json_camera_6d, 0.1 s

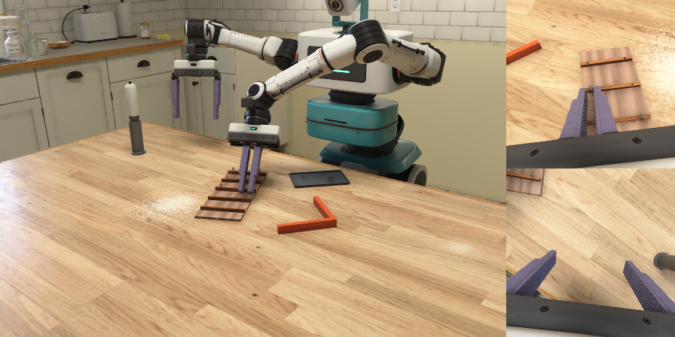R -178 -167 1557, -2 99 13, -97 -5 22, 117. L -17 49 1233, -15 93 -33, -97 -8 21, 12. Base. Camera 1275, -3 -94 -35
{"right": {"position": [-0.178, -0.167, 1.557], "rotation": [-0.228, 0.121, -0.966, -0.973, -0.049, 0.223], "gripper": 0.117}, "left": {"position": [-0.017, 0.049, 1.233], "rotation": [-0.170, -0.357, -0.919, -0.975, -0.077, 0.211], "gripper": 0.012}, "base": [0.000, 0.000, 0.000]}

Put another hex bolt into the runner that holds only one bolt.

{"right": {"position": [-0.177, -0.167, 1.557], "rotation": [-0.228, 0.120, -0.966, -0.974, -0.049, 0.223], "gripper": 0.117}, "left": {"position": [-0.004, 0.034, 1.239], "rotation": [-0.114, -0.300, -0.947, -0.979, -0.130, 0.159], "gripper": 0.012}, "base": [0.000, 0.000, 0.000]}
